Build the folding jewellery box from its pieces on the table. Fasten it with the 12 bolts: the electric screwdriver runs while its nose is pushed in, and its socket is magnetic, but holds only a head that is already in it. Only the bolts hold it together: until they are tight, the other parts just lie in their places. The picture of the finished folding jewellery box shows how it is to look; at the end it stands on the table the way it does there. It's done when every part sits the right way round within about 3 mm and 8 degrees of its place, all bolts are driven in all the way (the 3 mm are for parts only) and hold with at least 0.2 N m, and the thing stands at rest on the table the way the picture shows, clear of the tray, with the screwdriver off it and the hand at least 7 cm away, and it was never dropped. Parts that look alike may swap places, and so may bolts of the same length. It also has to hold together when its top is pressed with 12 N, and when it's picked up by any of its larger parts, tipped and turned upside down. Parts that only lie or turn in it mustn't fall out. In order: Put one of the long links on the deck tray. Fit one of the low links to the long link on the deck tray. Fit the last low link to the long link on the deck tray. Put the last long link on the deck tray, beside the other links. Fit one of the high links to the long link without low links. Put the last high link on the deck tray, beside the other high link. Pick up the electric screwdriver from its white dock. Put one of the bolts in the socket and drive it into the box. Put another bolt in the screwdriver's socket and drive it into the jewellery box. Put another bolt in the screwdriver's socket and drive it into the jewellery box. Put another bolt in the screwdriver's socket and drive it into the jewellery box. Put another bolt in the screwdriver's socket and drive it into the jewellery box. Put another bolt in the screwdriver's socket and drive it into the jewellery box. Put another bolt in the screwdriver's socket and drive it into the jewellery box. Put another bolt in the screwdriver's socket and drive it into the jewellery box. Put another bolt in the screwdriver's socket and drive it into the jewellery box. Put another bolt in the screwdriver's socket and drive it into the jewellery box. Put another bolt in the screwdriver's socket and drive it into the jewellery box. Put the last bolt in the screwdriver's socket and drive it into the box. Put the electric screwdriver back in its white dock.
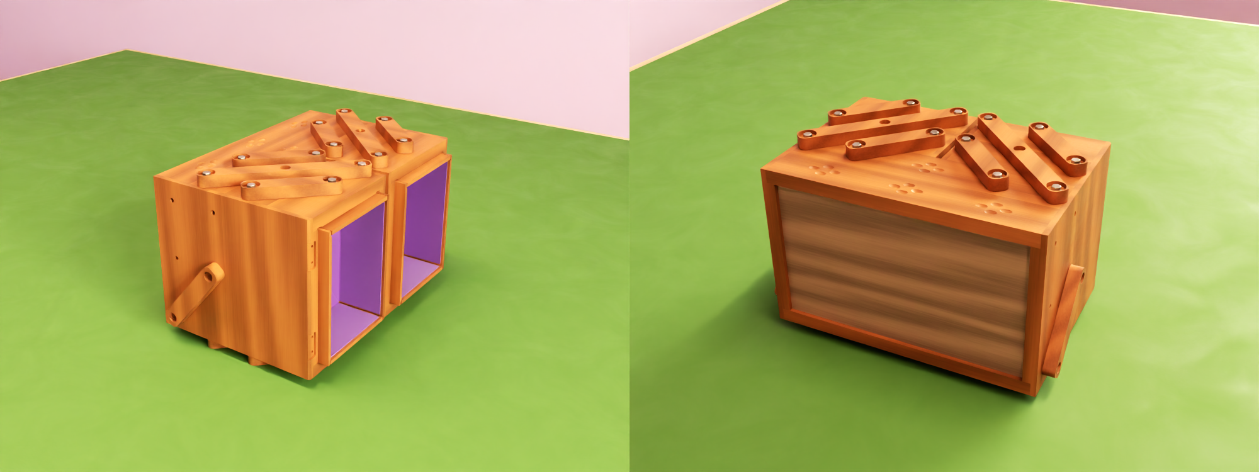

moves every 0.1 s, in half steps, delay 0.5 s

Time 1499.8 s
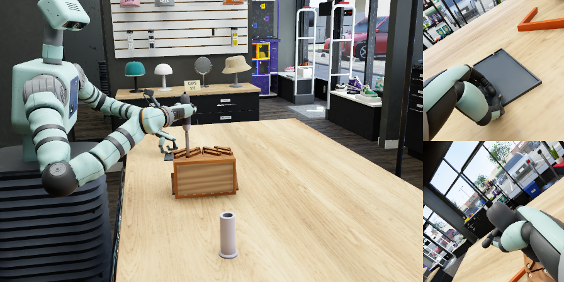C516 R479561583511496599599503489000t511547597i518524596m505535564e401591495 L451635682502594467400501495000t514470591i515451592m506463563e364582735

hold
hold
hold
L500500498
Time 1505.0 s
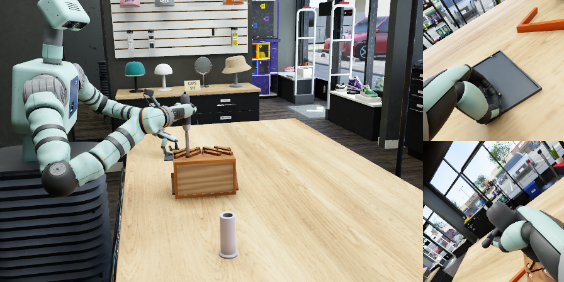C516 R479561583511496599599503489000t511547597i518524596m505535564e401590495 L453636680502594467400501495000t515467591i516455592m506463559e366586733

hold
L500500498
Lm499500501
Lt500498500i500502500
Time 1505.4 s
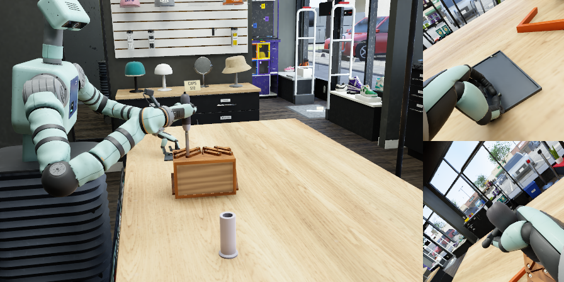C516 R479561583511496599599503489000t511547597i518524596m505535564e401590495 L453636680502594467400501495000t515469591i515451592m506463560e366586733

Lt500495500i501505500
hold
Lt500496500i501505499
Lt500498500i500502500
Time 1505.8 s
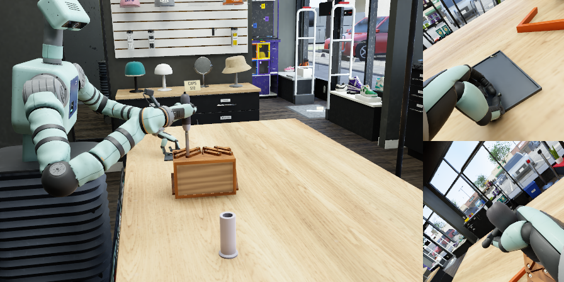C516 R479561583511496599599503489000t511547597i518524596m505535564e401590495 L453636680502594467400501495000t515470590i515451592m506463562e367586733

Lt500500499i500502499m500500499
Lm500500498
Li500501499
Lm500500498
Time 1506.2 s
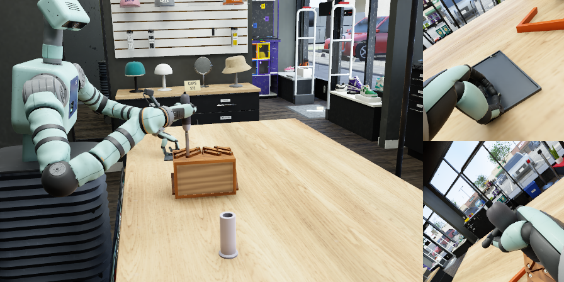C516 R479561583511496599599503490000t511547597i518524596m505535564e401590495 L453636680502594467400501495000t515467590i516454592m505464562e367586733

hold
hold
Lm500500499
hold
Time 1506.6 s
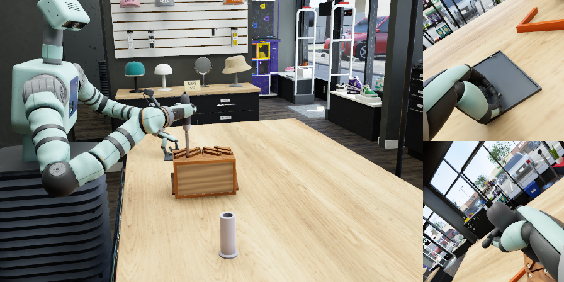C516 R479561583511496599599503489000t511547597i518524596m505535564e401590495 L453636680502594467400501495000t515467590i516456592m505464561e367586733

hold
hold
hold
hold
